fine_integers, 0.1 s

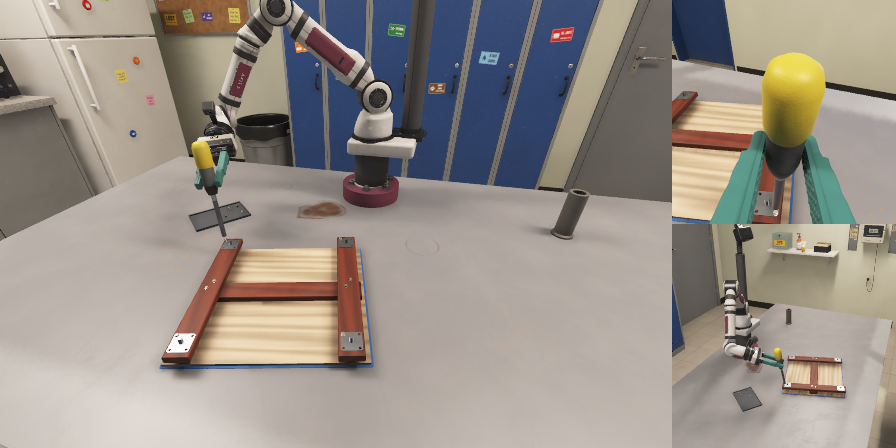R 370 -274 174, 87 36 -33, 35 -93 -8, 29. Camera 867 158 434, -81 -26 -52, -29 96 -2
36968,-27396,17389,-23343,-3515,-16263,2898

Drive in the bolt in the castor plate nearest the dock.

36116,-28230,16990,-22584,-3147,-16771,0
